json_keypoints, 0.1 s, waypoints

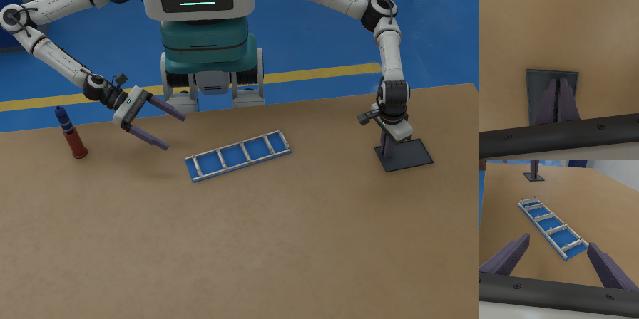R 391 -93 853, 33 84 -42, 93 -36 0, 109. L 440 540 780, -5 11 -99, -92 -40 0, 6. Base. Camera 1350 150 1920, -62 -3 -78, 1 100 -5
{"right": {"points": [351.8, -193.9, 903.9, 330.7, -69.1, 853.3, 451.3, -115.9, 852.9]}, "left": {"points": [446.5, 526.9, 899.0, 428.3, 535.3, 780.0, 452.2, 545.7, 779.9]}, "base": [0.0, 0.0, 0.000]}

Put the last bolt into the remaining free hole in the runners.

{"right": {"points": [351.7, -194.0, 904.1, 330.6, -69.3, 853.4, 451.2, -116.0, 853.0]}, "left": {"points": [446.3, 523.3, 915.1, 431.0, 533.0, 796.0, 449.3, 541.0, 796.0]}, "base": [0.2, 0.5, 0.000]}
